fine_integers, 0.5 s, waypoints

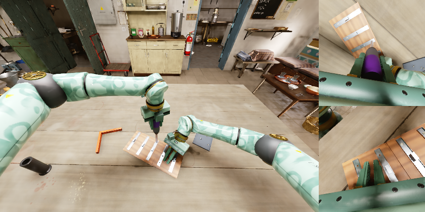R 370 -32 784, -55 45 -70, 64 77 0, 10. L 468 25 934, -1 0 -100, 43 -90 0, 33. Base. Camera 164 2 1339, 73 2 -68, 2 -100 0
36956,-3164,78379,-8000,-22363,-3381,997,46768,2497,93416,30603,6963,-105,3342,0,0,0

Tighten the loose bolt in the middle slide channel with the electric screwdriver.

36964,-3158,77744,-8093,-22459,-3354,994,46801,2491,92632,30541,7181,-69,2341,1,-46,-2
